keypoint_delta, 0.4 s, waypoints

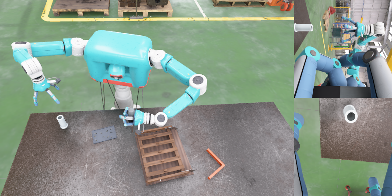R -522 831 708, -1 100 0, -55 0 -84, 126, tips 0 -71 123, 94 0 111, 0 71 123, -96 0 108. L -105 829 582, -100 1 7, -5 -71 -71, 0, tips 0 3 115, 6 0 79, 0 -11 78, -7 0 78. Base. Camera 1105, 3 76 65, 100 -4 0

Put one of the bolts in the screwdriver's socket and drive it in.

R551513481478500477521501522t500516500i502500498m500480500r500500500 L536503478503502458498507465t500500500i496500441m500489439r486500438 B500500500
